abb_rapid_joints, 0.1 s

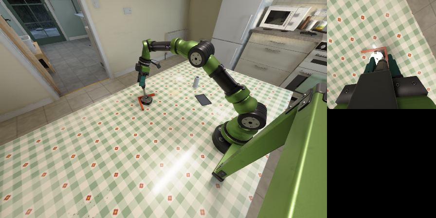R joints -11 51 -11 51 3 85 -96, 589 130 150, 12 31 -94, 93 -36 0, 37. Camera 38 445 547, 50 -47 -73, -69 -73 0
MoveAbsJ [-11.3,51.0,-11.3,51.2,3.3,84.8,-96.1], vmax, fine, tool0;
g_MoveTo 36.6;

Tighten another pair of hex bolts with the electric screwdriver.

MoveAbsJ [-11.2,50.8,-10.9,52.5,4.6,82.5,-96.0], vmax, fine, tool0;
g_MoveTo 26.2;
